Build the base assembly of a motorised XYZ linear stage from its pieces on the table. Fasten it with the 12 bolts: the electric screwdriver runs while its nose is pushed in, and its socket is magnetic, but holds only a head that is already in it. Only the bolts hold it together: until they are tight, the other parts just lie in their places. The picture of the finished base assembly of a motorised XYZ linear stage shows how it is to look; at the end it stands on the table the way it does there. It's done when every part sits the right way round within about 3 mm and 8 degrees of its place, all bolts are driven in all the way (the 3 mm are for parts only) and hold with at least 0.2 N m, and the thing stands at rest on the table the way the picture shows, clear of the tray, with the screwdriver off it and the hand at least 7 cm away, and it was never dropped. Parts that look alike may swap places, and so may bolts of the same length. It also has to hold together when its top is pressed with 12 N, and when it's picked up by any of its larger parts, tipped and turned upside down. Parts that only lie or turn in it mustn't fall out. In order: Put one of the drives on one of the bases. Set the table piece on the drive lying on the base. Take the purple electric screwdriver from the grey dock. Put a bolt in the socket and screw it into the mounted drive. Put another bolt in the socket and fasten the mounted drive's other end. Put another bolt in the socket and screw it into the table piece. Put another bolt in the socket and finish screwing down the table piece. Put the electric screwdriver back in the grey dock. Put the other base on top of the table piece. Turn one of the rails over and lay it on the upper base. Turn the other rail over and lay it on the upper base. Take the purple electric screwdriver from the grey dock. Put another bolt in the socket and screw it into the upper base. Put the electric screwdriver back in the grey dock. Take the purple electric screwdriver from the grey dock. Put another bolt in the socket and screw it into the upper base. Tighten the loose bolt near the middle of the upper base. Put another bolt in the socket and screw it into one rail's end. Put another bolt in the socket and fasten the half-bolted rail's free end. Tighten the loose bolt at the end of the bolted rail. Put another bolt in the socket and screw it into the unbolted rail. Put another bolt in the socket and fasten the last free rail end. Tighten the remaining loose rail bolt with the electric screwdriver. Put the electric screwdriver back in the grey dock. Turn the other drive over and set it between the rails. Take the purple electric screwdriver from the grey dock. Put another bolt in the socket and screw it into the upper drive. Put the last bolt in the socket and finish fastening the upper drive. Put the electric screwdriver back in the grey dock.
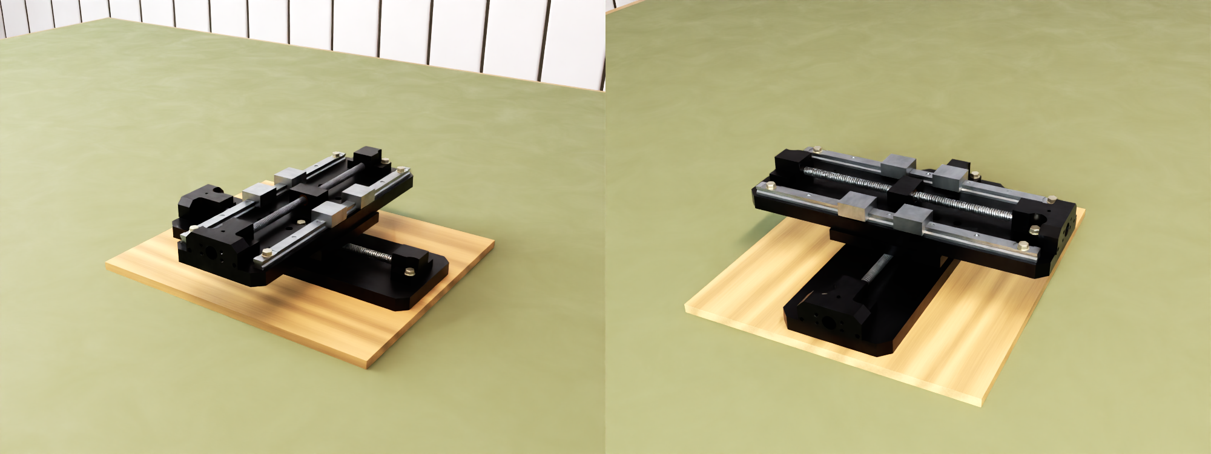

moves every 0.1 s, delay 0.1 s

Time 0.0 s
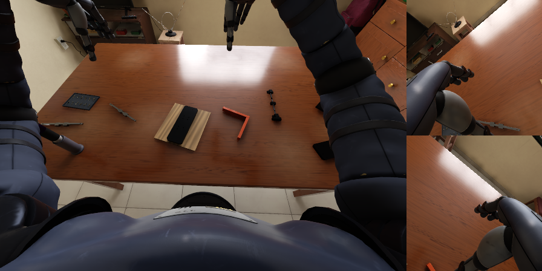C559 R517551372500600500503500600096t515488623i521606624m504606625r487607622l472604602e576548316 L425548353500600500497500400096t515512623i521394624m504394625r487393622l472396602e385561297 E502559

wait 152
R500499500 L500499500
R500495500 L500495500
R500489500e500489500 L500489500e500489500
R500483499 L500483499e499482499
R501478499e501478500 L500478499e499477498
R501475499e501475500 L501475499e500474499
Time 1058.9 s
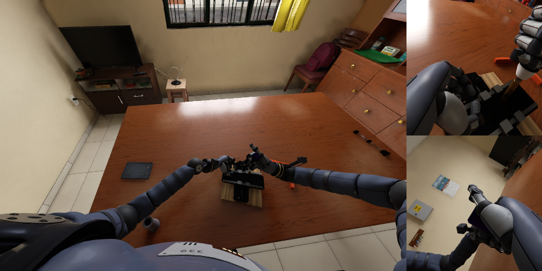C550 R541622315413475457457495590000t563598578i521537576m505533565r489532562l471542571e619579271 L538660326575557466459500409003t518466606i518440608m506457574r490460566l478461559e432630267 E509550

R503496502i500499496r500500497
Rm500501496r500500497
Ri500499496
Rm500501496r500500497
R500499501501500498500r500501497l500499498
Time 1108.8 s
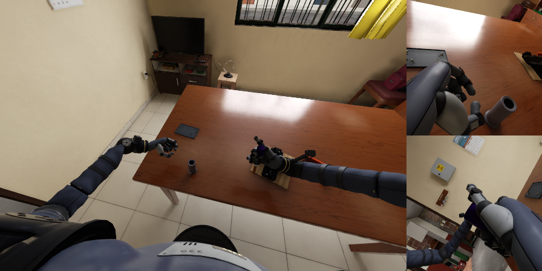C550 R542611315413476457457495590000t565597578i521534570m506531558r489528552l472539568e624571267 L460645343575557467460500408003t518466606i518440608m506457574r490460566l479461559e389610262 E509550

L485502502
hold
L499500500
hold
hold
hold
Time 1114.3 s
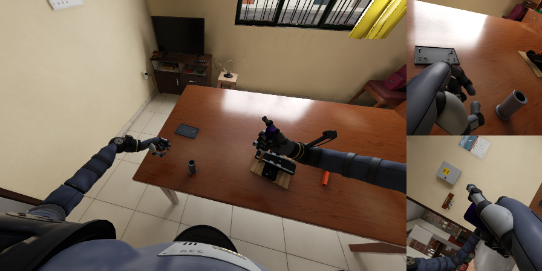C550 R541586316413476457457495590000t565597578i521534570m506531558r489528552l472539568e630559260 L452646344575557467460500408003t518466606i518440608m506457574r490460566l479461559e387609262 E509550

R469514490501497498500 Le501501500
R448523481501495497500
R431530468501493497500
R422533453502491497500e473532532
R420528441503490497500e468532532
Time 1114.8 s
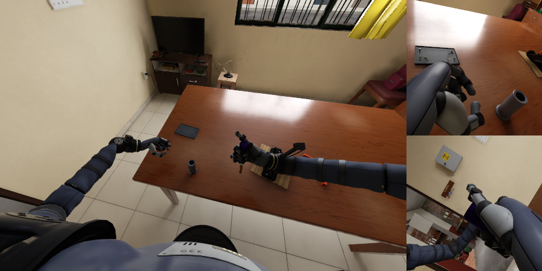C550 R521596307416479450450495587000t565597578i521534570m506531558r489528552l472539568e624565270 L452646344575557467460500408003t518466606i518440608m506457574r490460566l479461559e388609262 E509550

R426522433503489497500e466533528
R438514433503489497500e468531522
R455506443503491498500
R473501461503494499500e482516508
R488500481502497500500
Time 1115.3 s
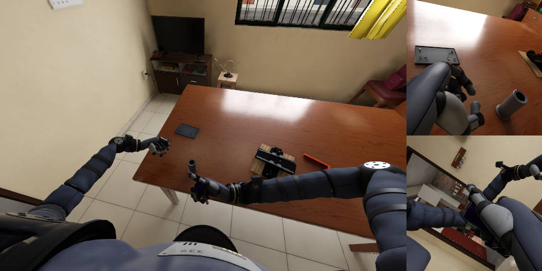C550 R486605272427484433434492574000t565597578i521534570m506531558r489528552l472539568e608581283 L453646344575557467460500408003t518466606i518440608m506457574r490460566l479461559e388609262 E509550

R497500494
hold
hold
hold
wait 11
R499498499501499500500
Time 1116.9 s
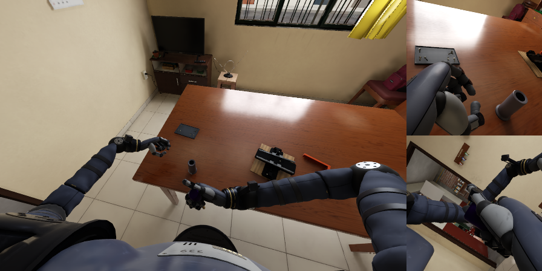C550 R484606270428484432433492573000t565597578i521534570m506531558r489528552l472539568e605583284 L452646344575557467460500408003t518466606i518440608m506457574r490460566l479461559e388609262 E509550

R493490497505498501500e496501502
R485479494511496503500e493505503
R479468491516495505500e489508504
R477460491519496507500e487510504
R478458493521499508500e487510504
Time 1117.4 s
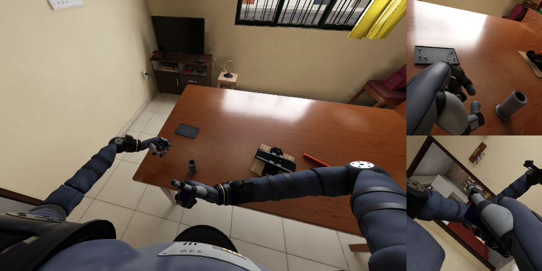C550 R477596267433493426429475566000t565597578i521534570m506531558r489528552l472539568e602585285 L452646344575557467460500408003t518466606i518440608m506457574r490460566l479461559e388609262 E509550

R483464496519501507500e489509503
R489474498513501505500
R495486500506501503500
R499495500502501501500
hold
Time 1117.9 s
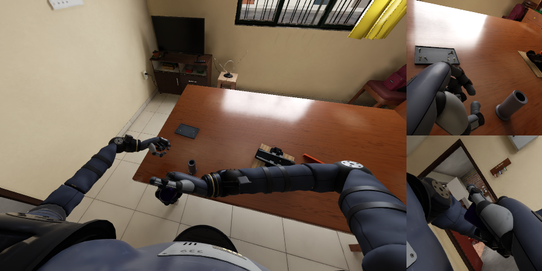C550 R470582265433504426433453558000t565597578i521534570m506531558r489528552l472539568e597588287 L452646344575557467460500408003t518466606i518440608m506457574r490460566l479461559e388609262 E509550

hold
hold
hold
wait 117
R500501508499502500500
R501504525496506501500
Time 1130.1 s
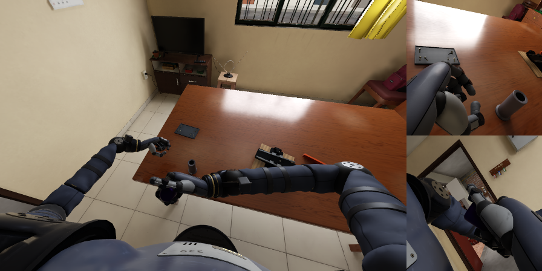C550 R471582265433503426434453558000t565597578i521534570m506531558r489528552l472539568e597589287 L452646344575557467460500408003t518466606i518440608m506457574r490460566l479461559e388609262 E509550

R502508540493509502500
R502510544491510503500
R502509544491510503500
R502509542492510502500
R502509542492510502500
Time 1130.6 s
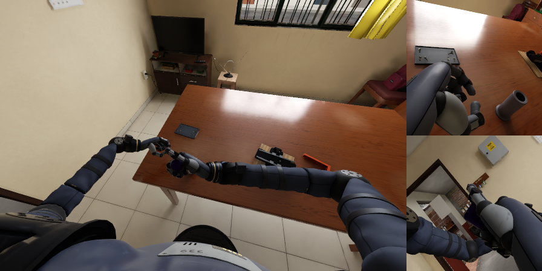C550 R471586285423491437445459573000t565597578i521534570m506531558r489528552l472539568e597594283 L452646344575557467460500408003t518466606i518440608m506457574r490460566l479461559e388609262 E509550

R502509542491510503500
R501509542491510503500
R502509543491510502500
R502509543491511502500
R502509542491511502500
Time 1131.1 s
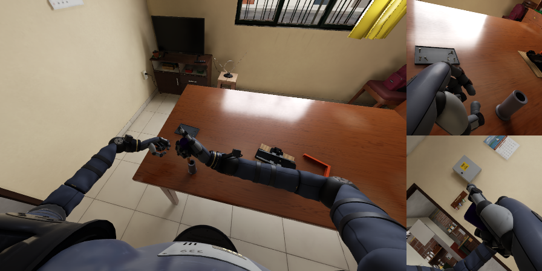C550 R472591311413478456463472588000t565597578i521534570m506531558r489528552l472539568e594600281 L452646344575557467460500408003t518466606i518440608m506457574r490460566l479461559e388609262 E509550

R501511538492510502500
R501515531494508502500
R501518521496505501500
R500519510498503500500
R500519503
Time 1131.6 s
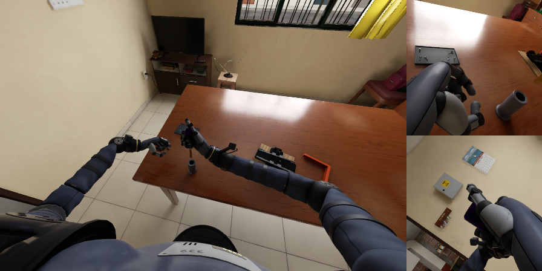C550 R472598328409470471476482595000t565597578i521534570m506531558r489528552l472539568e588605279 L452646344575557467460500408003t518466606i518440608m506457574r490460566l479461559e388609262 E509550

R499520499
R499516498
R499508499
R500501500
hold
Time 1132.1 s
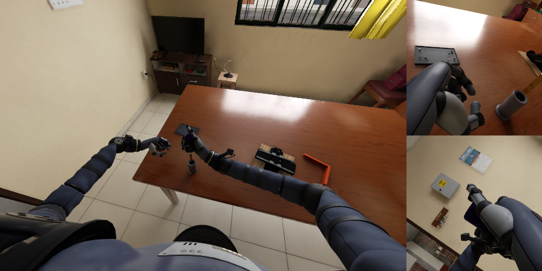C550 R472606328409470472477482596000t565597578i521534570m506531558r489528552l472539568e585608278 L452646344575557467460500408003t518466606i518440608m506457574r490460566l479461559e388609262 E509550

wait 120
R500501500
R501503500
R501504500
R500505499
R500505499
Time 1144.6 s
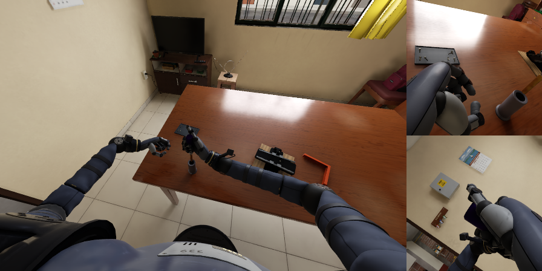C550 R472607328409470472477482596000t565597578i521534570m506531558r489528552l472539568e585608278 L452646344575557467460500408003t518466606i518440608m506457574r490460566l479461559e388609262 E509550

R500505499
R500505500
R499505500
R500505500
R500505500
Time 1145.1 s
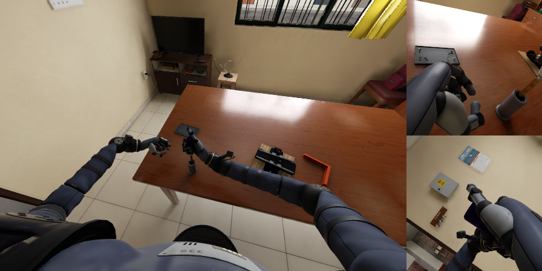C550 R472610328409470472477482596000t565597578i521534570m506531558r489528552l472539568e584609278 L452646344575557467460500408003t518466606i518440608m506457574r490460566l479461559e388609262 E509550

R501505500
R501505499
R501505499
R500504499
R500503500
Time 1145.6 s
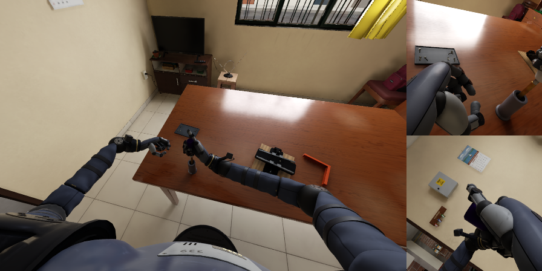C550 R472613328409470472477482596000t565597578i521534570m506531558r489528552l472539568e583609278 L452646344575557467460500408003t518466606i518440608m506457574r490460566l479461559e388609262 E509550

hold
hold
hold
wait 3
R500507500
R500518500
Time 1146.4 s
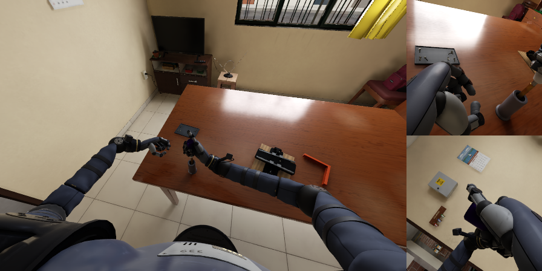C550 R472615328409470472477482596000t565597578i521534570m506531558r489528552l472539568e583610278 L452646344575557467460500408003t518466606i518440608m506457574r490460566l479461559e388609262 E509550

R500524500
R500524500
R500520500
R500516500
R500509500
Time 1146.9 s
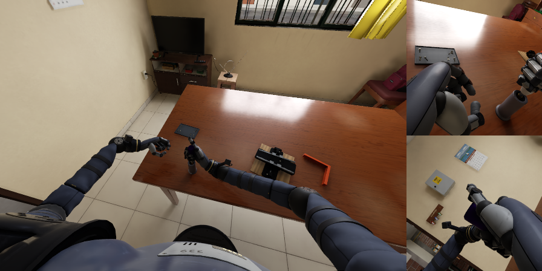C550 R472626328409470472477482596000t565597578i521534570m506531558r489528552l472539568e578612277 L452646344575557467460500408003t518466606i518440608m506457574r490460566l479461559e388609262 E509550

hold
hold
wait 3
R501500500
R500502500
R499504499
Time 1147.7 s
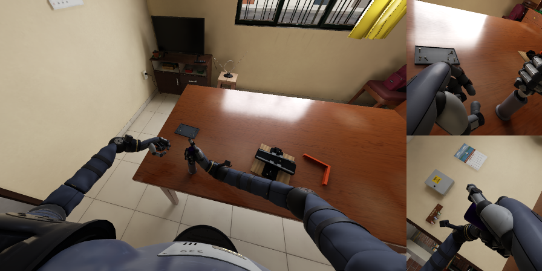C550 R472628329409470472477482596000t565597578i521534570m506531558r489528552l472539568e576613277 L452646344575557467460500408003t518466606i518440608m506457574r490460566l479461559e388609262 E509550

R499504499
R500504500
R500506500
R500499500
hold
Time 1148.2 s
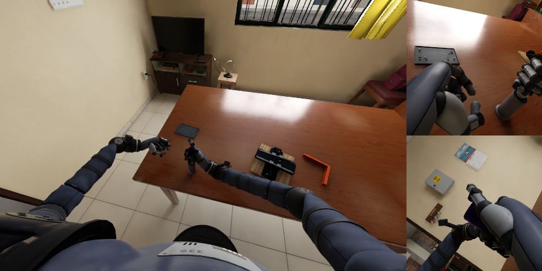C550 R472629329409470472477481595000t565597578i521534570m506531558r489528552l472539568e575613278 L452646344575557467460500408003t518466606i518440608m506457574r490460566l479461559e388609263 E509550

hold
hold
hold
hold
R500500500
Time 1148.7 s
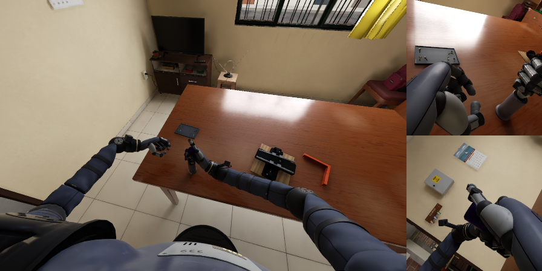C550 R472629328409470472477482596000t565597578i521534570m506531558r489528552l472539568e576613277 L452646344575557467460500408003t518466606i518440608m506457574r490460566l479461559e388609262 E509550

hold
R500501501499500500500
R501501502
R499502502
R498502501
R497502499
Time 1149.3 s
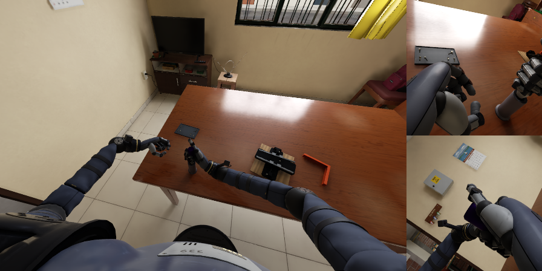C550 R472629329409470472477483596000t565597578i521534570m506531558r489528552l472539568e575613278 L452646344575557467460500408003t518466606i518440608m506457574r490460566l479461559e388609263 E509550

R497501498
R498501496
R499500495500499502500
R501499495
R503499496
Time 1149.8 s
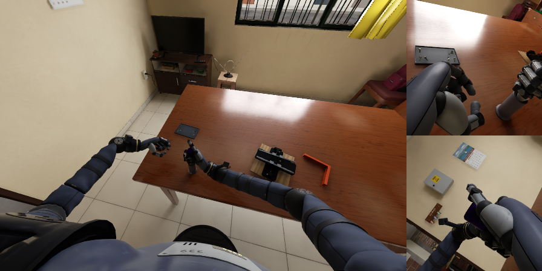C550 R471629327409469472476483596000t565597578i521534570m506531558r489528552l472539568e575614277 L453646344575557467460500408003t518466606i518440608m506457574r490460566l479461559e388609262 E509550

R503499497
R503499498
R504500500
R504500502
R503500503
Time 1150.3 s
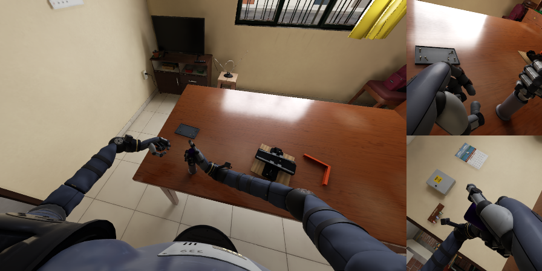C550 R472629327410469471476482595000t565596578i521534570m506531558r489528552l472539568e576614276 L453646344575557467460500408003t518466606i518440608m506457574r490460566l479461559e388609262 E509550

R502500504
R500500504
R499500504
R499500501
R500500498
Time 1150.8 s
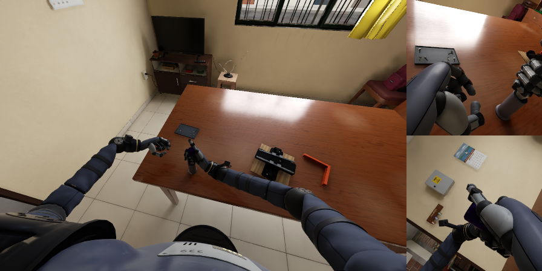C550 R472629329409469472476483596000t565597578i521534570m506531558r489528552l472539568e575613277 L452646344575557467460500408003t518466606i518440608m506457574r490460566l479461559e388609262 E509550

R500500497
hold
hold
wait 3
R500500500
R500501499
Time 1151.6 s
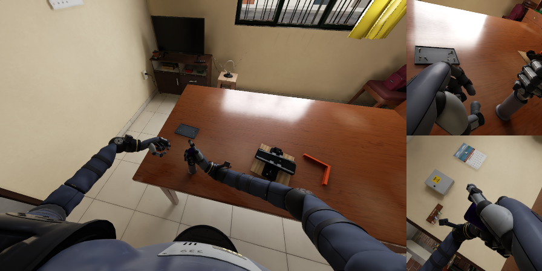C550 R472629328409469472476483596000t565597578i521534570m506531558r489528552l472539568e575614277 L452646344575557467460500408003t518466606i518440608m506457574r490460566l479461559e388609262 E509550

R500502499
R500503499
R500504499
R500505500
R501505500
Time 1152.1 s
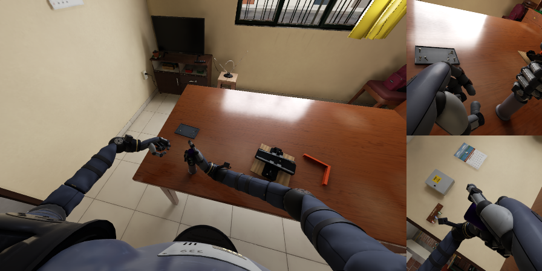C550 R472631328409469472476482595000t565597578i521534570m506531558r489528552l472539568e574614277 L452646344575557467460500408003t518466606i518440608m506457574r490460566l479461559e388609262 E509550

hold
R501499500
R501499500
hold
hold
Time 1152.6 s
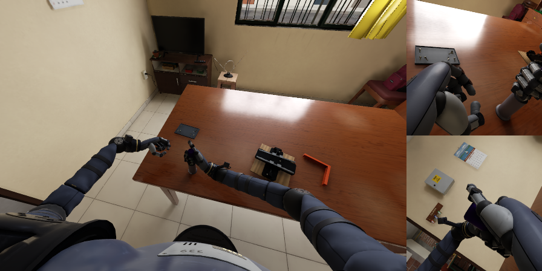C550 R472631328409469471476482595000t565597578i521534570m506531558r489528552l472539568e574614277 L453646344575557467460500408003t518466606i518440608m506457574r490460566l479461559e388609262 E509550

hold
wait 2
R501500499m500501496r500501497
Ri500503502m500503506r500503507l500502501
Ri501514515m499514526r500512526l499506505
Ri501524520m499528536r499526537l499511509
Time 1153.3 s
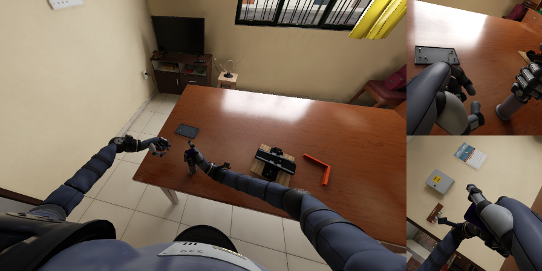C550 R472631328409469472476482595000t565597578i521536572m506532561r489529555l472540570e574614277 L453646344575557467460500408003t518466606i518440608m506457574r490460566l479461559e388609262 E509550

R500499500m500527528r499525529l498512508
Ri500516507m500522515r499521516l499509505
Rt499499502i501509502r500509505
Rt498499503i501509501m500503502r500504502l500501500
Ri501515506m500507507r499507507l499504505
